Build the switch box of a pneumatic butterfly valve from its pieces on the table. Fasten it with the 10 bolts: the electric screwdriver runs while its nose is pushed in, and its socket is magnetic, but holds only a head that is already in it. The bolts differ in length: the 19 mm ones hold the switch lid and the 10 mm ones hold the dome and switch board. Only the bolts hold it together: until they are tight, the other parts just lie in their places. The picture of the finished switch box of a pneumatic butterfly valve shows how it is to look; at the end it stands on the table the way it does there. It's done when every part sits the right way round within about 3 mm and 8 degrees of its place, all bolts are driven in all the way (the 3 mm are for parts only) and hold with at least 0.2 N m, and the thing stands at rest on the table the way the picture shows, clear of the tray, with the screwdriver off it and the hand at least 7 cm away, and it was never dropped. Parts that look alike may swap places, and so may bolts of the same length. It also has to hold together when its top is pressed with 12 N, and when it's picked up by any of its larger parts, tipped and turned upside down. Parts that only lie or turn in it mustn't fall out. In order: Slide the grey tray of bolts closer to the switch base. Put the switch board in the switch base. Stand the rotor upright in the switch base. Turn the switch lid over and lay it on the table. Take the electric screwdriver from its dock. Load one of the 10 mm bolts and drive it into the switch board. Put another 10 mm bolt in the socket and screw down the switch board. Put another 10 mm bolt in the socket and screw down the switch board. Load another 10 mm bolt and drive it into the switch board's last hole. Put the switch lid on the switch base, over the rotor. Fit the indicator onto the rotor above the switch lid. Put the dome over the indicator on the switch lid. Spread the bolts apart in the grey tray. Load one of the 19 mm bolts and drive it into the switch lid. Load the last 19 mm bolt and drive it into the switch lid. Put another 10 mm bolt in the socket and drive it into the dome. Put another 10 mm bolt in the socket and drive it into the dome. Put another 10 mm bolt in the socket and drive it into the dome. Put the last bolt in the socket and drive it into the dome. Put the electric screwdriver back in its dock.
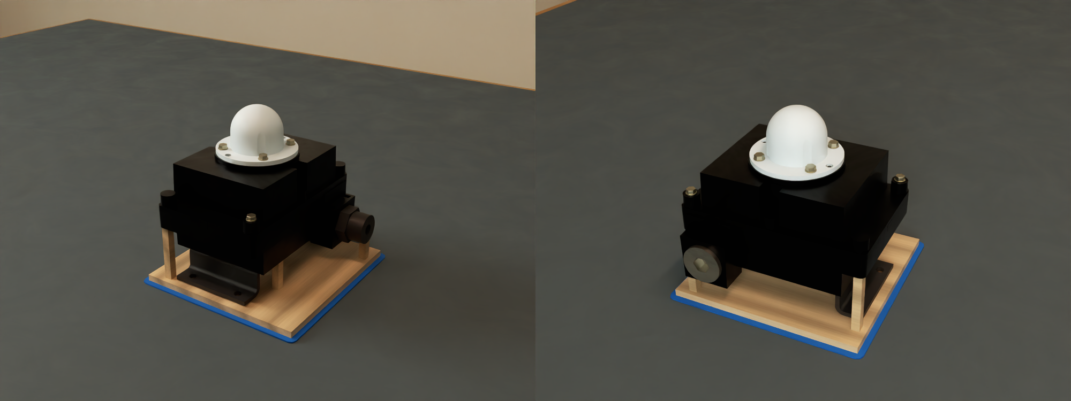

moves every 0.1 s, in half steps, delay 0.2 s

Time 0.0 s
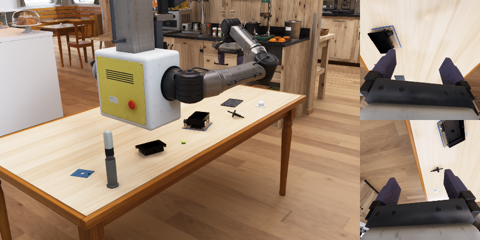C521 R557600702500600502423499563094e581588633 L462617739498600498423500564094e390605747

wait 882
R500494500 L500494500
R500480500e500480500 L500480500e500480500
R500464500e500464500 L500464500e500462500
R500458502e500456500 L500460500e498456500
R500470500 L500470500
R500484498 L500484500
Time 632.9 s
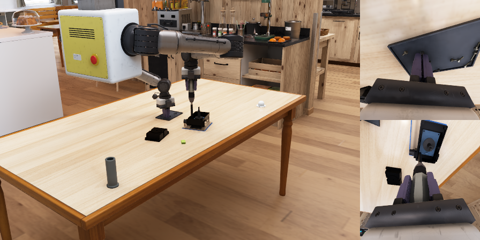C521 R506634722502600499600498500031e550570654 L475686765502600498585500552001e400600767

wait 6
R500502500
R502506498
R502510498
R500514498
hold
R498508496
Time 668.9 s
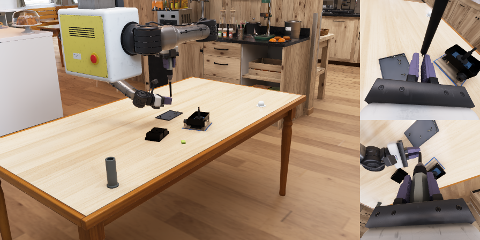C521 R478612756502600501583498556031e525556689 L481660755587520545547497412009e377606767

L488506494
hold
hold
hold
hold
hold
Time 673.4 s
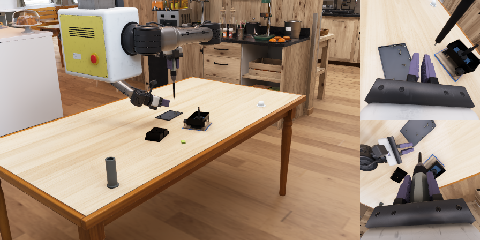C521 R485613753501600500587499549031e530559684 L477664754584536542549484415009e374605769

R593508455500534500500 L482524507431480538500
R587506459498534500500 L482520507435476540500
R581506461498532500500 L482518505443474540500e563418526
R575502462500528500500e532496447 L484516507451474540500
R565506466500522498500 L484516509457474541500e572428508
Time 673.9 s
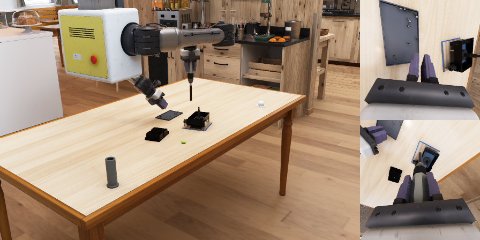C521 R508615742501600500598499521031e544559668 L473668757561577518570458443009e379589776

R553514474500518500500e519500465 L486514510461474541500e550464502
R541528481500516500500 L482518509463472543500e522512497
R526530489500510500500 L480514507460470549500e512532488
R514546494 L480516505460468553500
R506556498 L486510502469474545500
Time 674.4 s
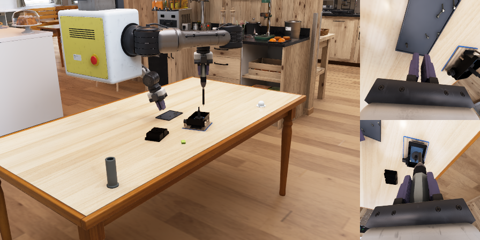C521 R524618735501600499600499502031e550560657 L469672760529596495593471477009e392577778

R502558498 L490506502479482531500
R500542498 L494502500490490516500
R500526500
R500510502 L500500500
hold
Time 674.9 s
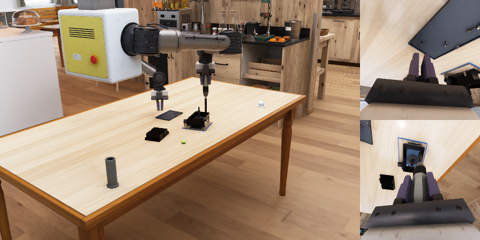C521 R525631734501600499600499500031e549566657 L466675761500597475600500500009e397583775

hold
hold
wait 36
L500502500
R502496500 L500510498502500500500
R502496498 L500520494504502500500
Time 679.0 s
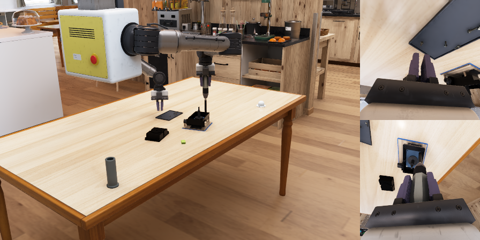C521 R525633734501600499600499500031e549567657 L466675761500597475600500500009e397583775

R502498498 L498532490506502500500
L498536488506502500500
R500502500 L498532490506502500500
R500502502 L500522494
R502502502 L502512498
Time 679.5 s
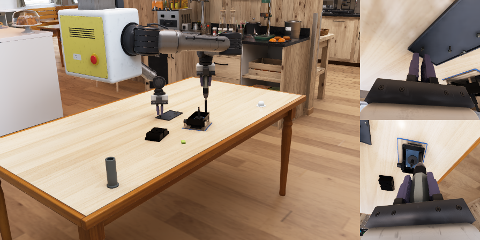C521 R526633734501600499600499500031e549567657 L466682759499598478600501499009e399586773

R500502502 L502508500
R500502502 L502506502
R500502502 L500506500
R500502500 L500506500
hold
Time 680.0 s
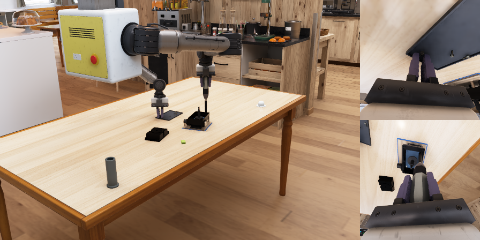C521 R526633734501600499600499500031e549568657 L466685758499598480600500498009e400588772

hold
hold
L500504500500500500491
hold
hold
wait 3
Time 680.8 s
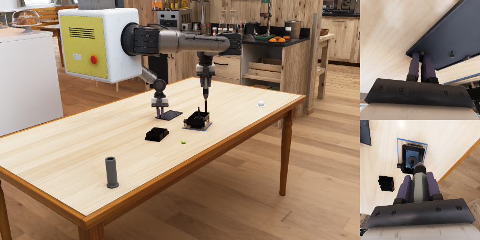C521 R526633734502600499600498500031e549568657 L466685758499598479600501498009e401589772

hold
hold
hold
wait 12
R500498500
R500494500
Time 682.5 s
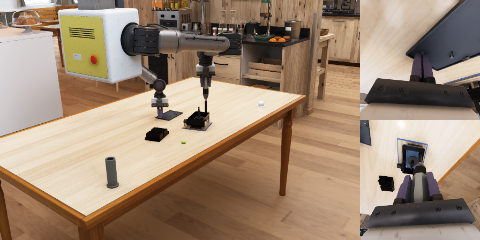C521 R526633734502600499600498500031e549568657 L466685759499598480600501498001e400589772

hold
R500492498
R500496498 L500504498500500500500
hold
R502502500
R500504500
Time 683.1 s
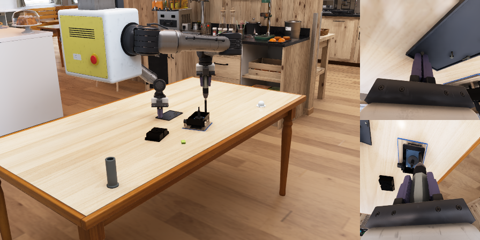C521 R526633734501600499600499500031e549567657 L466685759499598480600501498001e400588772

R500504498
R500504498
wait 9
R500500500
R500496500
R500494498
hold
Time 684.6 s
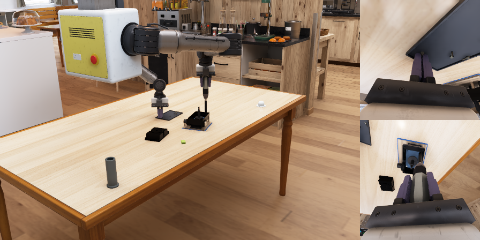C521 R526633734501600499600499500031e549568657 L466685759499598480600501498001e401588772

hold
R500500500
hold
R500502500
R500504498
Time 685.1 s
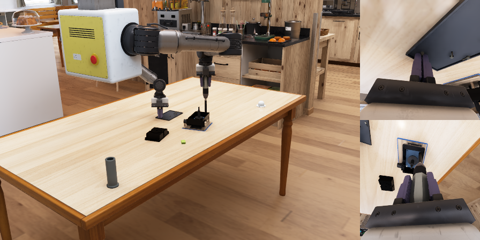C521 R525633734501600499600499500031e549568657 L466685759499598480600501498001e401588772

R500504498
hold
R500504498500502500500
hold
hold
hold
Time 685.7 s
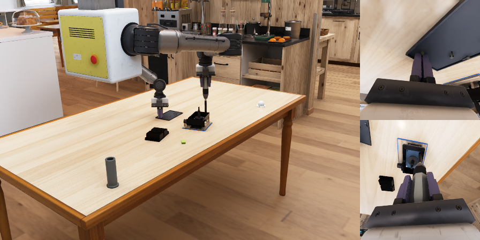C521 R525633734502600499600498499031e549568657 L466685759499598480600501498001e401588772

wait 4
R500500498
R500496498
R500496498
R500494498
hold
hold
R500500500
R500502500
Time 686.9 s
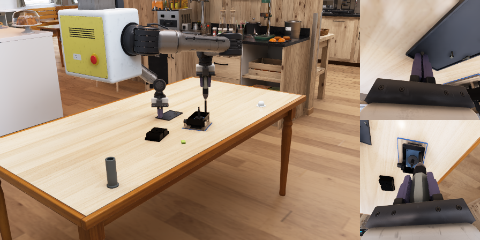C521 R525633733502600499600498499031e549568656 L466685759499598480600501498001e401588772

R500504500
R500504500
hold
hold
hold
hold
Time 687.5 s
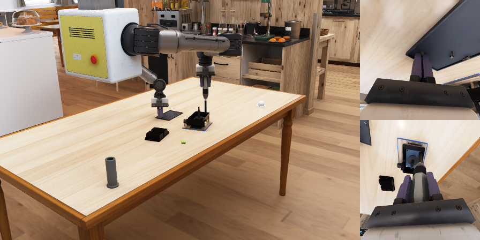C521 R525633733502600499600498499031e549568657 L466685759499598480600501498001e401588772

hold
hold
hold
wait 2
R502496500
R500492500
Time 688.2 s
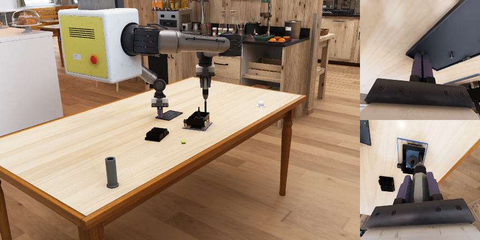C521 R525634733502600499600498499031e549568656 L466685759499598480600501498001e401588772

R500490498
R502492498
hold
R502498500
R500500500
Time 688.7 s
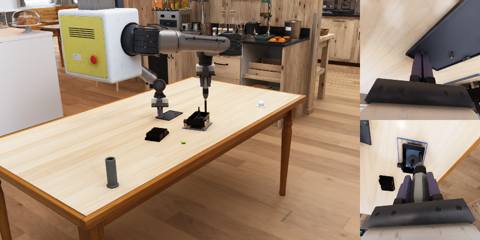C521 R525633733502600499600498499031e549568656 L466685759499598480600501498001e401588772

R500502500
R500504500
R502504500
R502504500
hold
hold
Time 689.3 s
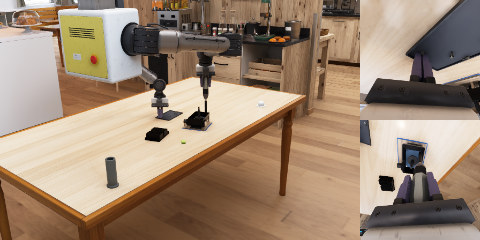C521 R526633733501600499600499499031e549568656 L466685759499598480600501498001e401588772

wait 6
R500502498
R500500498
R498498498
R498496500
hold
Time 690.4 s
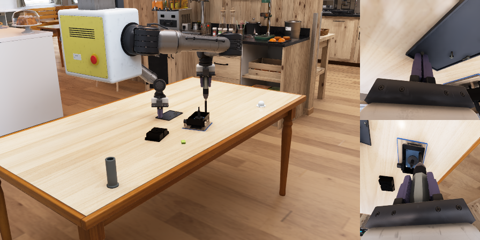C521 R526633733501600499600499499031e549568656 L466685759499598480600501498001e401588772

hold
R500498500
R498500500
R500502500
R500504500
hold
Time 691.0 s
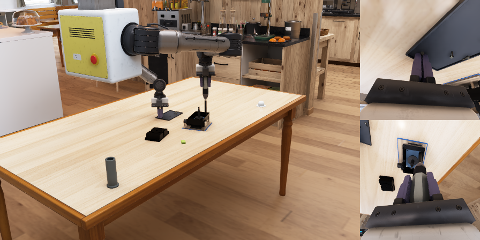C521 R525633733502600499600498499031e549568657 L466685759499598480600501498001e401588772

hold
hold
hold
hold
hold
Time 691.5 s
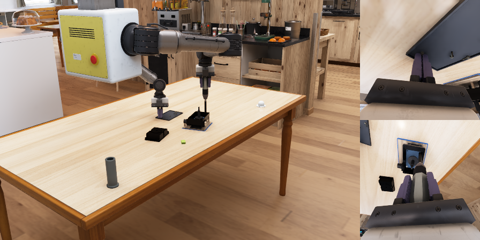C521 R525634734502600499600498499031e549568657 L466685759499598480600501498001e400588772

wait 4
R500504500
R500508500
R500508500
R500508500
hold
R498508498
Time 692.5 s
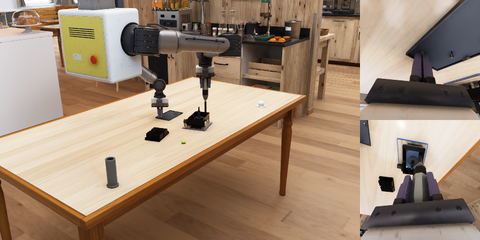C521 R525635734501600499600499499031e549569657 L466685759499598480600501498001e400588772

R498508496
R498510496
R500512496
hold
hold
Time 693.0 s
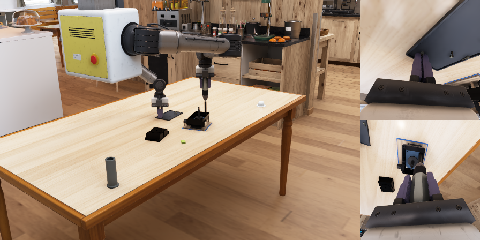C521 R525635734502600499600498499031e549569657 L466685759499598480600501498001e400588772

R498510498
hold
hold
R498512496
hold
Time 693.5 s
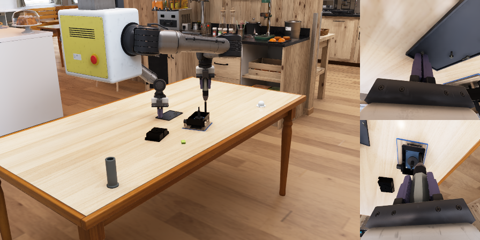C521 R525636734502600499600498499031e549569657 L466685759499598480600501498001e400588772

hold
hold
R498512498
hold
hold
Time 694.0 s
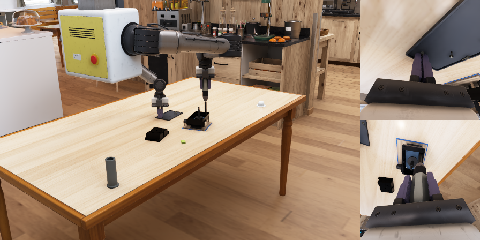C521 R525636733502600499600498499031e549570657 L466685759499598480600501498001e400588772

hold
hold
hold
hold
hold
